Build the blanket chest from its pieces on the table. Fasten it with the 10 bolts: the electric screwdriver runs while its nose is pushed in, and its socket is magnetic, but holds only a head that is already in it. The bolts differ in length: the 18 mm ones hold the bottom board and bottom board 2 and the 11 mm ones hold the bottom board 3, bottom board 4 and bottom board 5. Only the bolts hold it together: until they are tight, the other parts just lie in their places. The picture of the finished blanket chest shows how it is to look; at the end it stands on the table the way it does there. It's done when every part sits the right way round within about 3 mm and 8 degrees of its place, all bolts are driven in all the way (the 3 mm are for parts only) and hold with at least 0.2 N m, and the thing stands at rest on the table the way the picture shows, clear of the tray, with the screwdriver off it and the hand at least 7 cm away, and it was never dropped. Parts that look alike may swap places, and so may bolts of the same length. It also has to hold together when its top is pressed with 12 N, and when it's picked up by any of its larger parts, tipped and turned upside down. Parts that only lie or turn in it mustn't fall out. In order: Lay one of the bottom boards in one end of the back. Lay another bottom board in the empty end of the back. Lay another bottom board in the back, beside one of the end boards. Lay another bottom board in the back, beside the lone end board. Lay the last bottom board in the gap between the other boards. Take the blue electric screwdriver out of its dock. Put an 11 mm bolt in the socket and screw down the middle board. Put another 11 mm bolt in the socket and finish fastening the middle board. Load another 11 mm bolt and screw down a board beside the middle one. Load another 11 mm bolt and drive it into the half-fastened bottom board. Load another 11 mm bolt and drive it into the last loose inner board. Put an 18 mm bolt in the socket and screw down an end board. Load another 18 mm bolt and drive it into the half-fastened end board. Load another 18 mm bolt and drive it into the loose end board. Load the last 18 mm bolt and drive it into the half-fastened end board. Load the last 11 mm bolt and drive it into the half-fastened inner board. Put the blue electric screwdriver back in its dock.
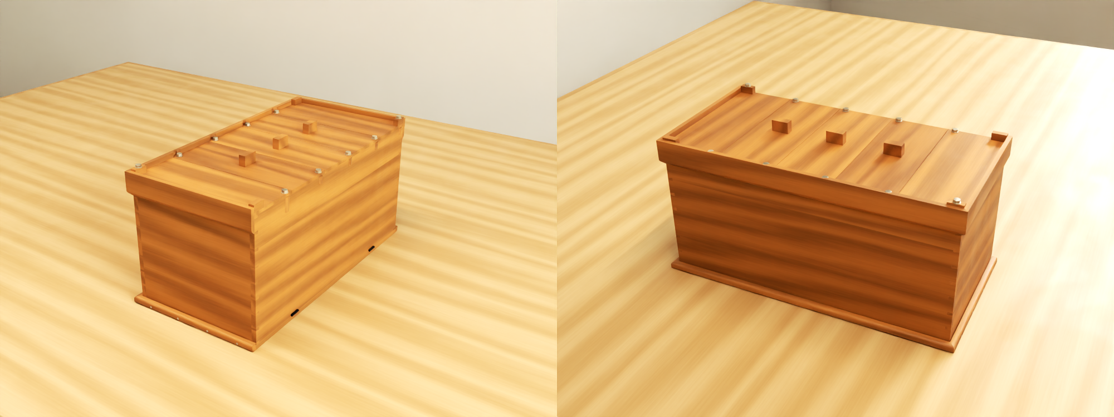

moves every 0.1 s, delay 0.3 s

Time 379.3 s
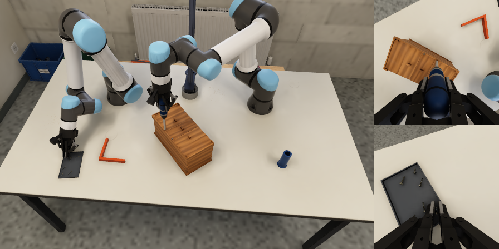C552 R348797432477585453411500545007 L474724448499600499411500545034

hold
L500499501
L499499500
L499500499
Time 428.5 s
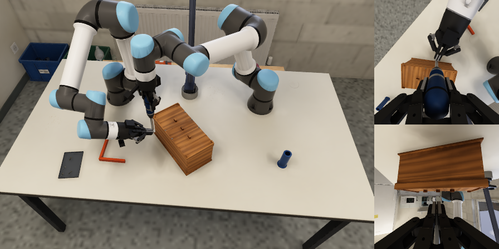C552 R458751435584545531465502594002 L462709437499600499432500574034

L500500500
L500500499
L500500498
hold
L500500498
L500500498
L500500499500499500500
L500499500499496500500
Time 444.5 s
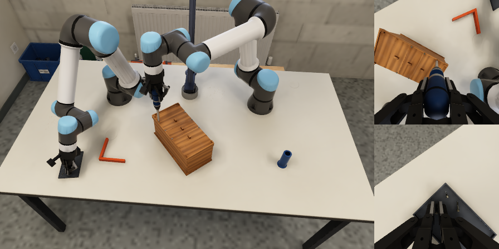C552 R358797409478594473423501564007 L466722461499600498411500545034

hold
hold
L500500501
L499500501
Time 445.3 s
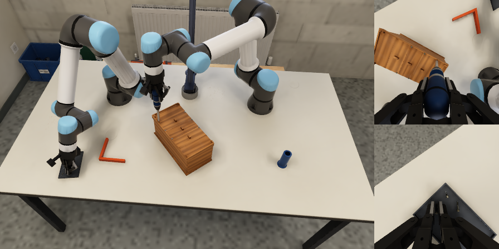C552 R358797409478594473423501564007 L466723461499600498411500545034

hold
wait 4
R500501500500500500495
hold
hold
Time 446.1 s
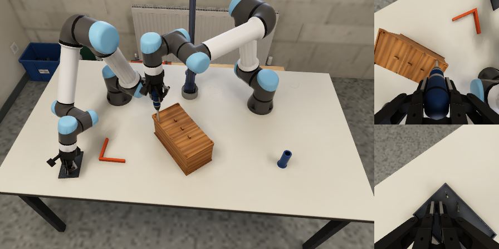C552 R358797409478594473423501564007 L466723460499600499411500545034

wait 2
L500500499
R500498500 L500501499
R500494500 L499501500
R500490499 L499501501
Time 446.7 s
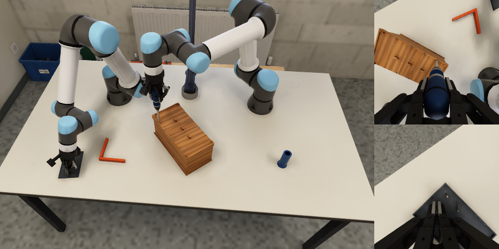C552 R358797409478594473423501564002 L466723460499600499411500545034

R500489500 L500500500
R500491500
hold
hold
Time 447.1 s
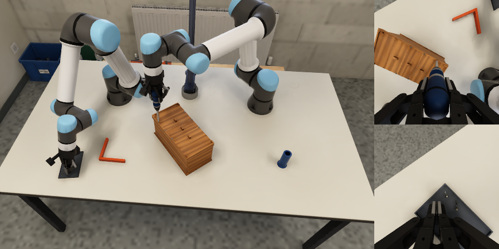C552 R358794409478594473423501564002 L466724460499600499411500545034

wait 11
R500499500
R502499500 L500501500
R503498501 L500503500
R507497502501499499500 L500505500
R511496503502499498500 L500504500
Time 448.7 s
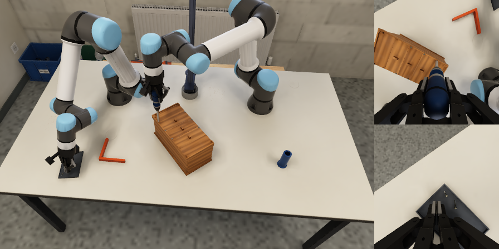C552 R358792408478594473423501564002 L466724460499600499411500545034

R515495503504499497500 L501505500
R519495503504499496500 L501507501
R523494504505499496500
R525493506506498496500
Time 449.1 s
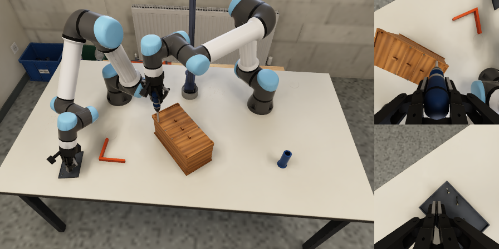C552 R362791410480595474423501563002 L466725460499600498411500545034

R529490508506498495500 L500504500
R533487508507498494500 L500505500
R537487508508498493500
R538489507508498493500 L500504500
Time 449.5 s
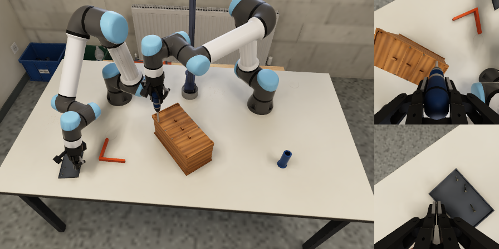C552 R372788412486597481421500562002 L466726460499600498411500545034

R537489507508498493500
R536488508509498494500
R536488508508498494500
R536489508508498493500
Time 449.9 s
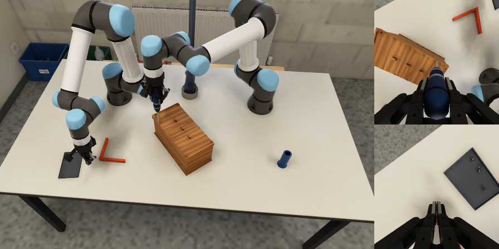C552 R388783415495600492419501559002 L466726460499600498411500545034

R537490508509498493500
R537489507509498493500 L499504500
R537490507508498494500
R538490507508497494500 L500504500
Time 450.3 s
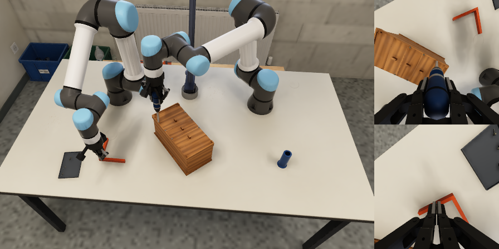C552 R404778419504600504418501557002 L466726460499600498411500545034

R538489507509498494500
R538488508509498493500 L500504500
R537489508509498493500 L500505500
R537489508509498494500
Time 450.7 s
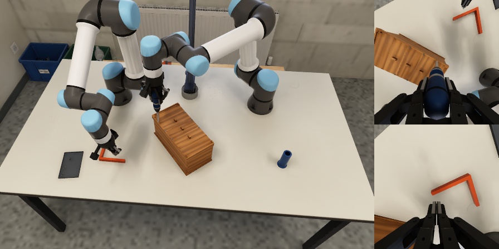C552 R420774423511598516416501554002 L466726460499600498411500545034

R537489508509498494500
R537489508509498494500
R534491508509498494500
R534491508509498494500
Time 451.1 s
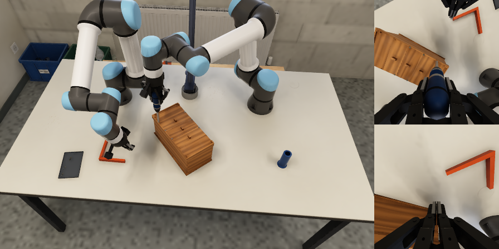C552 R436768427519594529414501552002 L466726460499600498411500545034

R535491507509498494500
R536490506509498494500
R538489506509498494500
R539487507509498495500
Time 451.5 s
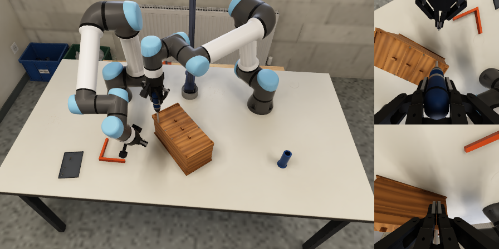C552 R452764431524588542413501549002 L466726460499600498411500545034

R539489508510498495500
R539491508510498494500 L500504501
R537493508509498494500 L500504500
R536494508509499495500
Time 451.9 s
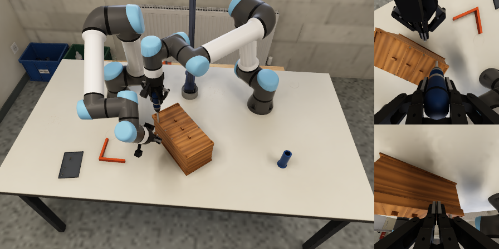C552 R468759434528580553411501546002 L466726460499600498411500545034

R533498506509499496500
R529501505508499496500
R525503504506499496500 L501504500
R520504503505499497500
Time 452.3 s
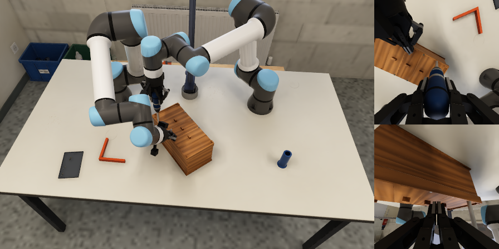C552 R484756438531570564410501543002 L466726460499600499411500545034

R512507503 L501504500
R505510501502500499500 L500505500
R501509500
R500507500500500499500 L500504500
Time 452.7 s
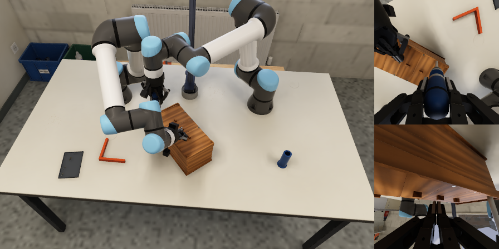C552 R494757440533563571409501541002 L466727460499600499411500545034

R500504500
R499504500
R499504500
hold
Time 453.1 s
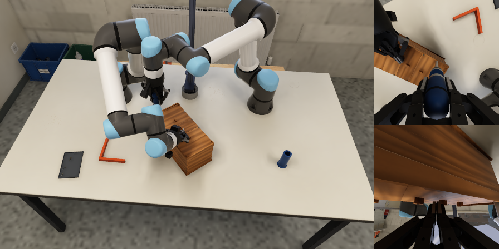C552 R495760441533562571409502541002 L466727460499600499411500545034

R500502500 L500505500
hold
L500504501
hold
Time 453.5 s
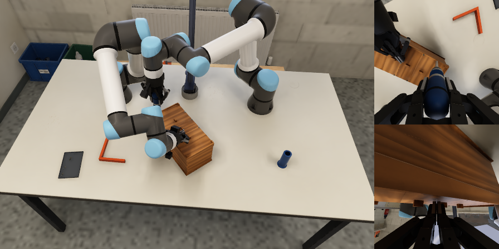C552 R494761441534562571409502542002 L466727460499600498411500545034

hold
L500505500
L500506500
L499507500
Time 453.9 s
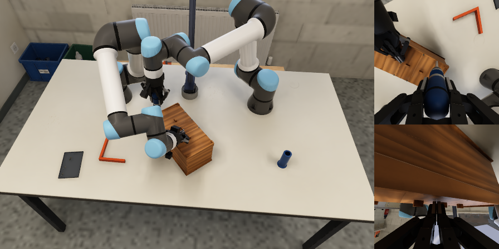C552 R494761441534562571409502542002 L466727460499600498411500545034

L499507500
hold
hold
hold
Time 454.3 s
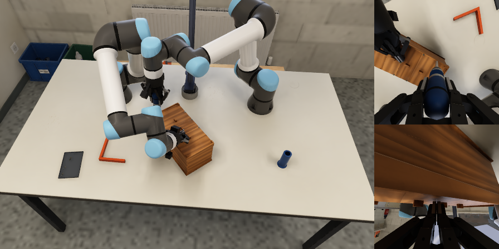C552 R494761441534562571409502542002 L466727460500600498410500544034

hold
hold
hold
hold
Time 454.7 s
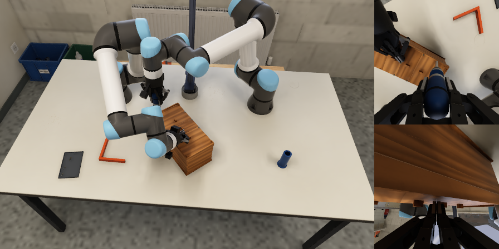C552 R494761441534562571409502542002 L466727460500600498411500545034

hold
hold
hold
hold
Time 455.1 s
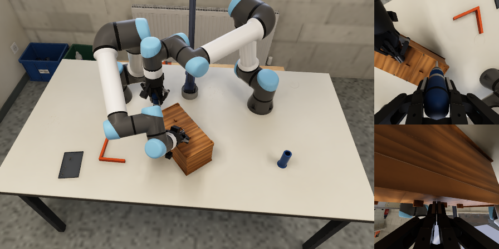C552 R494761441534562571409502542002 L466727460500600498411500545034

hold
hold
hold
hold
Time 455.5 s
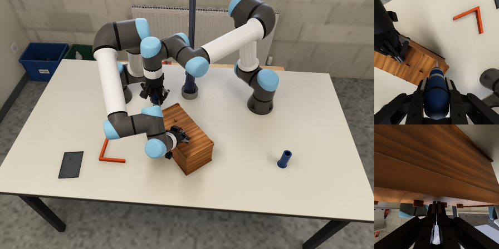C552 R494761441534562571409502542002 L466727460500600498411500545034

hold
hold
hold
hold
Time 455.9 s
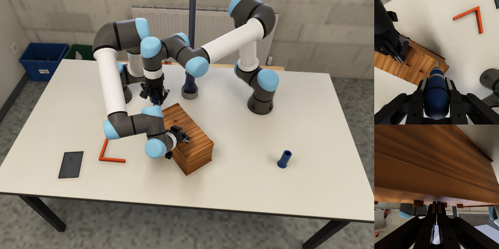C552 R494761441534562571409502542002 L466727460500600498411500545034

hold
hold
hold
hold
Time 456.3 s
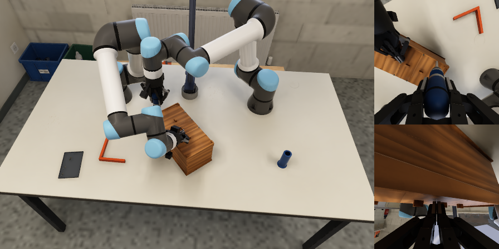C552 R494761441534562571409502542002 L466727460500600498411500545034

hold
hold
hold
hold
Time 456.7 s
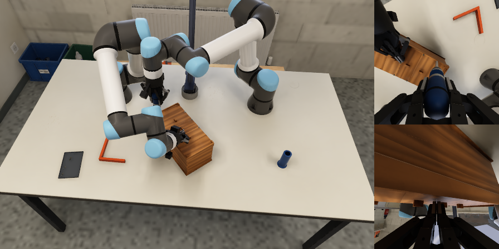C552 R494761441534562571409502542002 L466727460500600498411500545034

hold
hold
hold
L499504501
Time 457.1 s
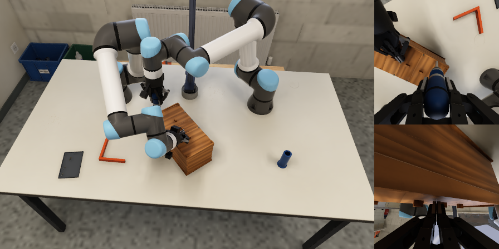C552 R494761441534562571409502542002 L466727460500600498411500545034

L499499501
L500491501
L501482501
R499499499 L501477501
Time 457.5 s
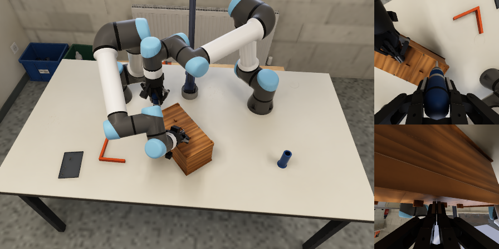C552 R494761441534562571409502542002 L466727460500600498411501545034

R499494499 L501482500
R495487498500503500500 L501491499
R489482497501508500500 L500496499
R481485496503513498500
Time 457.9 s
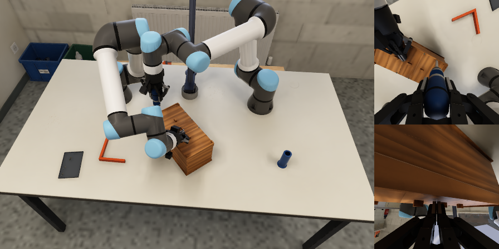C552 R494761440534562571409502542002 L466720461499600498411500545034

R475491497504516497500
R472496498504517497500 L500497498
R473497497503517498500 L499495495
R473497497503517498500 L498490487500502500500
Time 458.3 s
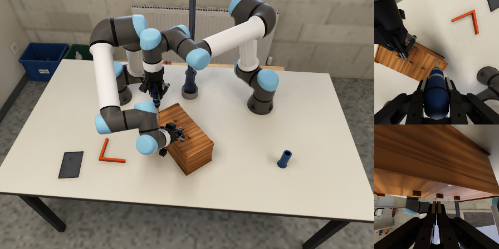C552 R488755439544559567416502554002 L466719460499600499411500545034

R473496497503517497500 L497485479500504500500
R473496496503517497500 L496478471500505500500
R473496495502517497500 L495473467500506500500
R473496496502517496500 L495473466500506499500
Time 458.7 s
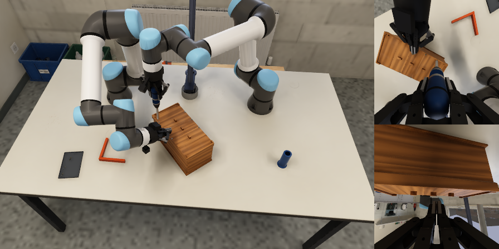C552 R476753438563554556433501574002 L466716456499600499412500547034

R475497498502516496500 L495478471500505499500
R479498498502513497500 L496485477500503500500
R486499498501509499500 L498490485500502500500
R492500499500505500500 L499495492
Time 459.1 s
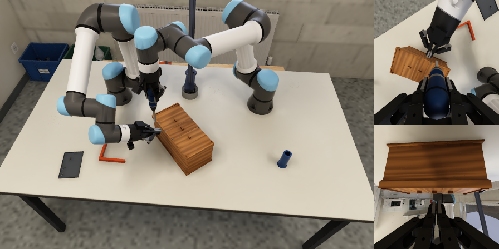C552 R464751436578548540454502589002 L464705443499600499416500554034

L499498497
hold
hold
hold
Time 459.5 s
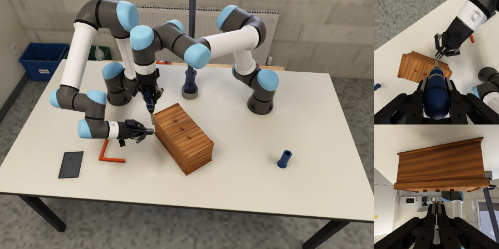C552 R458751435584546530465501594002 L463702437499600499417500556034

hold
R500500500500500499500
hold
hold
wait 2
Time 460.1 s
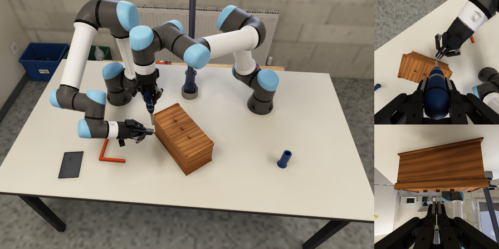C552 R459751435584545530465502594002 L463702437499600499417500556034

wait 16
L500502500500499500500
L499506499500497500500
L499508499500495501500
L499507499500495501500
L499506500500496500500
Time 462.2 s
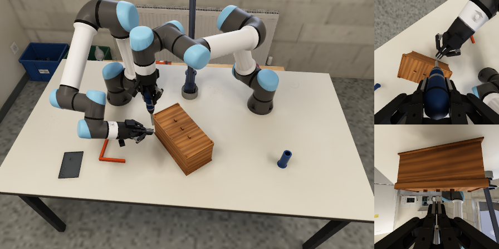C552 R459751435584545530465502594002 L463703437499600499416500555034

L499507499500497500500
L499507499500497500500
L500505499500497500500
R500499500 L500504499500497500500
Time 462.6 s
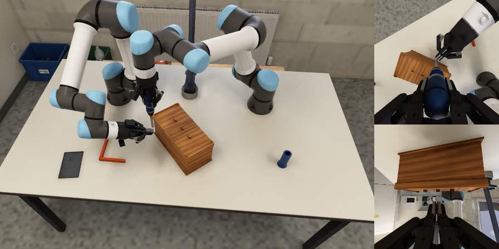C552 R459751435584545530465502594002 L462706437499600499413500550034

L500503499500498500500
L500502500500499500500
hold
L500500500
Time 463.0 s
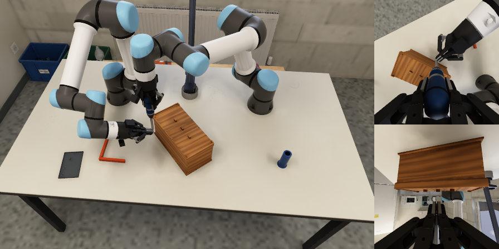C552 R459751435584545530465502594002 L462709436499600499411500546034

L501501500
L501501501
L501501501
hold
L500500500
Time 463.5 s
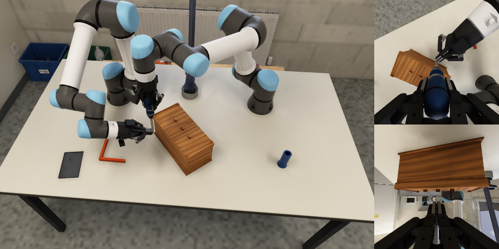C552 R459751435584545530465502594002 L462709436499600499411499545034

hold
hold
hold
hold
hold
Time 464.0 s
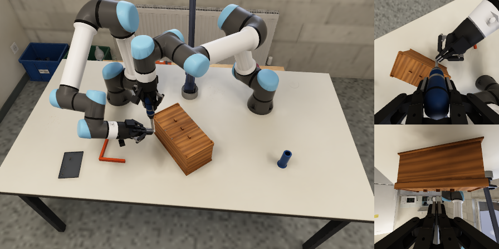C552 R459751435584545530465502594002 L462710436499600499411499545034

hold
hold
L500498500
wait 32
R500501500500500500514
L500499500
R497501499
R493500498500500500488 L500500500
R485501495500500501500 L500499500
R476502492500499502500 L500497500
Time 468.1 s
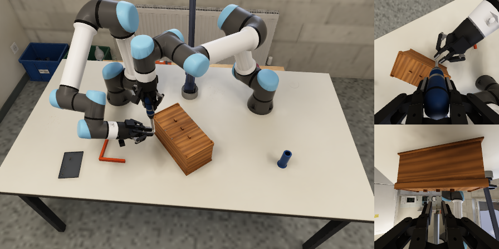C552 R458751435584545530465502594020 L462710436499600499411500545034

R468506492499497504500 L500494501
R463511495496493508500 L501490503
R462515497495491512500 L503491508
R465516499494490514500 L506496513
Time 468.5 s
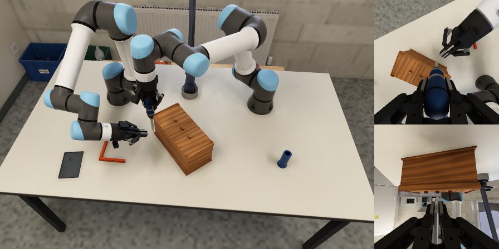C552 R448752432582548531464501593007 L462709437499600499411500545034

R468516499493489514500 L509501518
R468514498492489514500 L511501521
R467514498492489514500 L513502525
R465515498491489513500 L515502529
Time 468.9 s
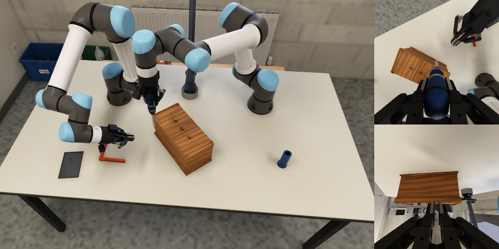C552 R434758431569562536453502588007 L464707441499600499411500545034

R464516498491489513500 L517503533
R464515498491490513500 L518505535
R464515499490490513500 L520507538
R466515500489489512500 L520507539
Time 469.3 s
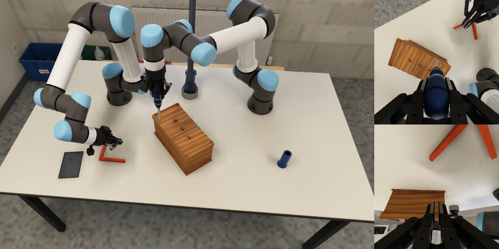C552 R418765430548580537437502578007 L471709454499600499411499545034

R466515500489489512500 L519506537
R465516501488489511500 L518505534
R466515501488489511500 L516505529500499499500
R467513499487490511500 L513504526
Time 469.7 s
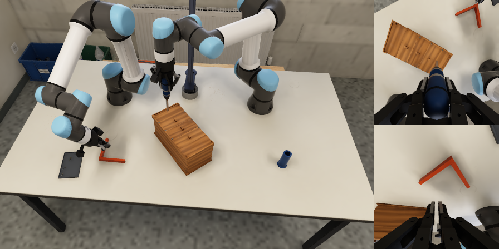C552 R402772430529591529426502567007 L479712471499600499411499545034

R467513498487490510500 L511503523
R467513498487489509500 L510502521
R468513499487489509500 L508502516
R468513500486489509500 L507501513
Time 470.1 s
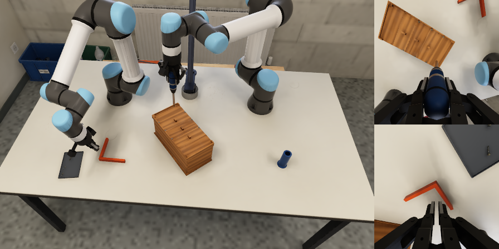C552 R387778429512598515416502555007 L485715483499600498410500544034

R469513500486490508500 L505500510
R468514500486490507500 L503499507
R466514499485490507500
R466513499485490506500 L500499501
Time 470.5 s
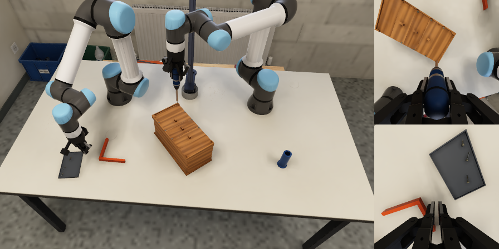C552 R373784428500600497409501541007 L488716489499600498410500544034

R469513498486490505500
R475512498488492504500
R481509499491494503500
R487506499493496502500
